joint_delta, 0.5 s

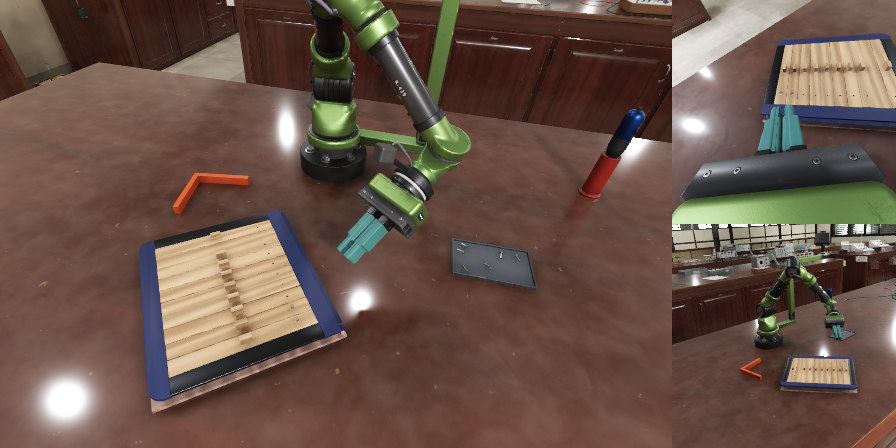R joints -6 38 47 119 -120 97 -67, 403 149 112, 67 -50 -55, -59 -81 1, 6. Camera 785 231 508, -72 -20 -66, -29 96 2

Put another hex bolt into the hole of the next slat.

R403633274409358666561494
